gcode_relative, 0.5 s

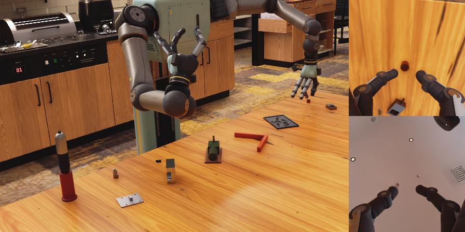R 536 -350 468, -29 55 78, -93 -35 -10, 30, tips 0 -24 145, 23 102 129, 0 23 147, -23 102 129. L 389 537 43, 0 0 -100, 0 100 0, 30, tips 0 25 145, 23 -103 129, 0 -23 146, -23 -103 129. Base. Camera 1540 -1262 660, -73 60 -32, 65 76 -6

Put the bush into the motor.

T1 G91 G1 X-0.5 Y61.3 Z-38.5 A-19.4 B14.8 C9.9 S30.0
T2 G91 G1 X0.0 Y0.0 Z0.0 A-0.1 B0.2 C0.2 S29.9
